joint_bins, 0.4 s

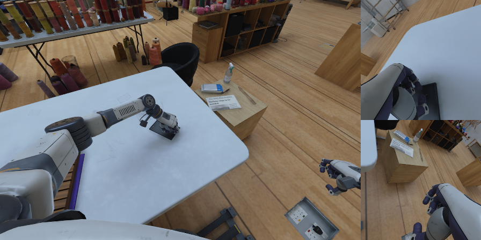R joints -26 53 23 118 50 -62 11, 421 -448 129, 0 0 -100, 100 0 0, 26, tips 16 18 107, 16 76 107, 6 44 75, -10 40 66, -21 39 59. L joints 54 33 -71 60 106 -59 -79, 585 168 14, 0 -4 -100, -5 100 -4, 2, tips 18 -34 106, 18 -60 108, 7 -44 74, -10 -41 66, -21 -39 60. Torso joints 735. Base. Head 12 49. Camera 126 16 683, 64 14 -76, 21 -98 0

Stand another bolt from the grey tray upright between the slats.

128 128 128 128 128 128 128 70 128 128 128 128 128 128 128 128 128 128 128 128 128 128 128 127 124 125 119 133 130 119 0 128 127 128 128 130 128 128 128 128 128 128 128 128 128 128 129 128 128 128 128 128
